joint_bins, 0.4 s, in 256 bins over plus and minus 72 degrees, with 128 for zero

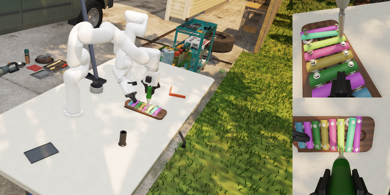R joints 6 6 30 118 -1 56 -56, 459 -49 190, 0 4 -100, 100 4 1, 36. L joints 40 11 24 152 -122 48 159, 331 -3 49, 78 -26 -56, -31 -95 1, 0. Camera 1058 -1475 1010, -35 80 -49, 88 46 12

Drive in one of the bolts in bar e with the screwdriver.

127 127 128 129 131 127 125 73 128 128 128 128 128 128 128 2
